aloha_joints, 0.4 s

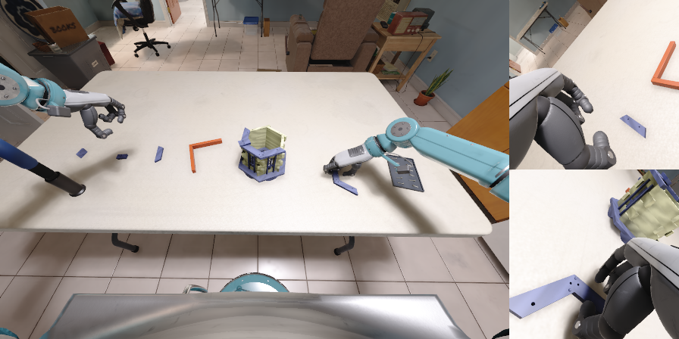R joints 70 57 -77 80 113 -60 -76, 502 -294 12, 0 0 -100, 10 100 0, 19, tips 17 23 106, 17 70 108, 6 43 74. L joints 103 78 -91 104 79 -55 19, 541 395 191, 0 0 -100, -98 19 0, 19, tips 17 -24 106, 17 -71 108, 6 -44 74. Torso joints 240. Base. Head 0 55. Camera 168 0 523, 57 0 -82, 0 -100 0
[1.791, 1.354, -1.586, 1.820, 1.381, -0.968, 0.340, 0.19, 0.017, -0.024, 0.106, 0.017, -0.071, 0.108, 0.006, -0.044, 0.074, 1.227, 0.995, -1.349, 1.399, 1.978, -1.056, -1.328, 0.19, 0.017, 0.023, 0.106, 0.017, 0.070, 0.108, 0.006, 0.043, 0.074, 0.240, 0.000, 0.000, 0.000, 0.002, 0.961]

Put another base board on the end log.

[1.791, 1.354, -1.586, 1.820, 1.381, -0.968, 0.340, 0.19, 0.017, -0.023, 0.106, 0.017, -0.071, 0.108, 0.007, -0.044, 0.074, 1.223, 0.992, -1.349, 1.394, 1.976, -1.052, -1.329, 0.19, 0.017, 0.023, 0.107, 0.016, 0.070, 0.108, 0.006, 0.043, 0.074, 0.240, 0.000, 0.000, 0.000, 0.002, 0.961]
